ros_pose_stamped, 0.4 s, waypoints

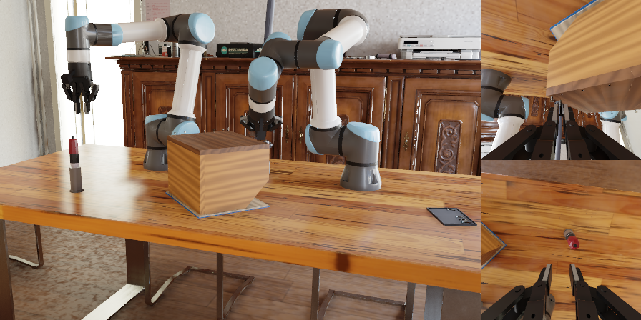R 480 -482 302, 0 0 -100, 11 -99 0, 27. L 450 153 247, -69 -23 -69, 31 -95 0, 6. Camera 1868 603 491, -92 -33 -22, -34 94 0
right_pose: {position: {x: 0.4800, y: -0.4817, z: 0.3017}, orientation: {x: -0.998, y: -0.057, z: -0.001, w: 0.000}}
right_gripper: {position: 0.0273}
left_pose: {position: {x: 0.4505, y: 0.1526, z: 0.2468}, orientation: {x: 0.907, y: 0.144, z: -0.390, w: 0.064}}
left_gripper: {position: 0.0060}

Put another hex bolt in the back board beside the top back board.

right_pose: {position: {x: 0.4800, y: -0.4817, z: 0.3017}, orientation: {x: -0.998, y: -0.058, z: -0.001, w: 0.002}}
left_pose: {position: {x: 0.4525, y: 0.1529, z: 0.2437}, orientation: {x: 0.907, y: 0.144, z: -0.390, w: 0.064}}
left_gripper: {position: 0.0001}
